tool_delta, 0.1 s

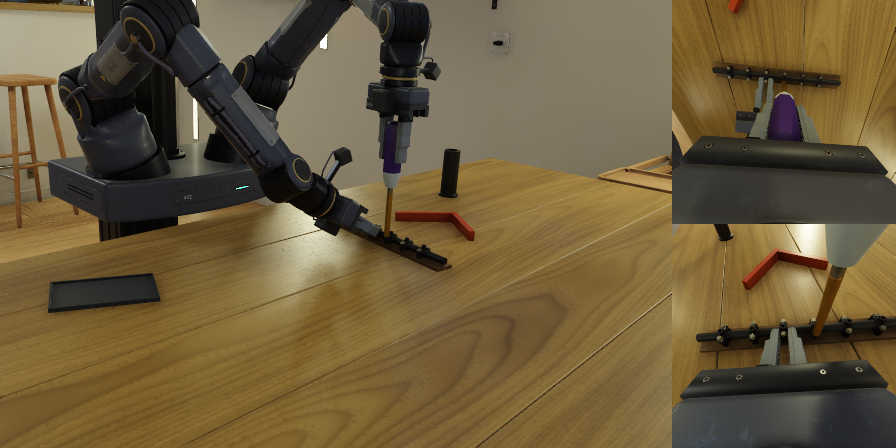R 81 373 1166, 68 53 51, 60 0 -80, 11. L 112 222 1133, -1 100 0, 61 1 -79, 31. Base. Camera 397, 1 30 95, 100 -5 0

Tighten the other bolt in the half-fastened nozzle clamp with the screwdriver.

R498500502500499500497 L500500503500499502469 B500500500
